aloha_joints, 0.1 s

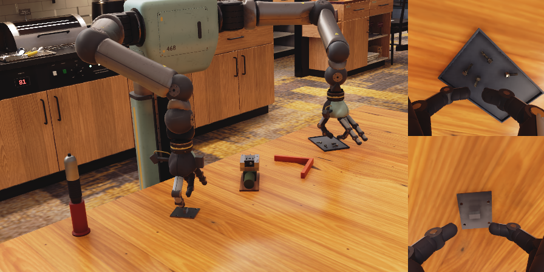R joints 93 35 -116 76 -67 8 0, 605 -283 41, 0 0 -100, -67 74 0, 42, tips 0 -35 134, 23 102 129, 0 25 131, -23 102 130. L joints 90 66 -112 102 -68 -5 143, 464 408 24, 0 0 -100, -95 -32 0, 14, tips 0 17 129, 23 -103 129, 0 -15 131, -23 -103 129. Torso joints 701. Base. Camera 1766 -872 660, -82 47 -32, 51 86 -6
[1.568, 1.158, -1.957, 1.781, -1.187, -0.088, 2.503, 0.11, 0.000, 0.017, 0.129, 0.023, -0.103, 0.129, 0.000, -0.015, 0.131, -0.023, -0.103, 0.129, 1.624, 0.611, -2.029, 1.320, -1.163, 0.147, -0.007, 0.33, 0.000, -0.035, 0.134, 0.023, 0.102, 0.129, 0.000, 0.025, 0.131, -0.023, 0.102, 0.130, 0.701, 0.000, 0.000, 0.000]

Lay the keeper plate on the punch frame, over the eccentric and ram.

[1.568, 1.158, -1.956, 1.782, -1.187, -0.088, 2.503, 0.11, 0.000, 0.017, 0.129, 0.023, -0.103, 0.129, 0.000, -0.015, 0.131, -0.023, -0.103, 0.129, 1.614, 0.611, -2.030, 1.316, -1.153, 0.141, -0.009, 0.27, 0.000, -0.028, 0.128, 0.023, 0.103, 0.130, 0.000, 0.023, 0.131, -0.023, 0.102, 0.129, 0.701, 0.000, 0.000, 0.000]
